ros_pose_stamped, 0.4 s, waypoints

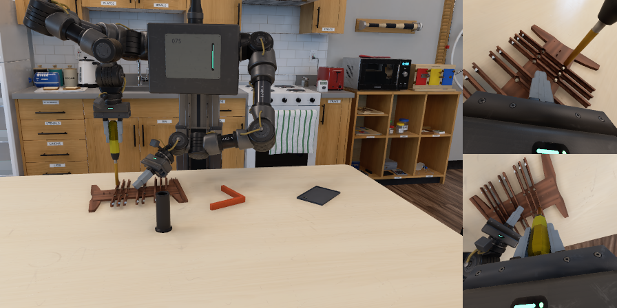R 424 -230 195, 0 1 -100, 10 -99 -1, 29. L 430 -158 35, 58 -59 -56, -71 -70 0, 0. Base. Camera 1677 187 503, -96 -2 -27, -3 100 2
right_pose: {position: {x: 0.4240, y: -0.2300, z: 0.1945}, orientation: {x: -0.999, y: -0.051, z: -0.002, w: 0.003}}
right_gripper: {position: 0.0287}
left_pose: {position: {x: 0.4297, y: -0.1579, z: 0.0355}, orientation: {x: 0.816, y: -0.341, z: 0.431, w: 0.179}}
left_gripper: {position: 0.0000}
base: {forward: 0.0000, left: 0.0000, turn_left: 0.000}

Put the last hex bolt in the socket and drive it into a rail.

right_pose: {position: {x: 0.4248, y: -0.2306, z: 0.1973}, orientation: {x: -0.999, y: -0.050, z: -0.001, w: 0.003}}
right_gripper: {position: 0.0000}
left_pose: {position: {x: 0.4302, y: -0.1429, z: 0.0571}, orientation: {x: 0.840, y: -0.304, z: 0.406, w: 0.193}}
left_gripper: {position: 0.0180}
base: {forward: -0.0002, left: 0.0001, turn_left: 0.000}
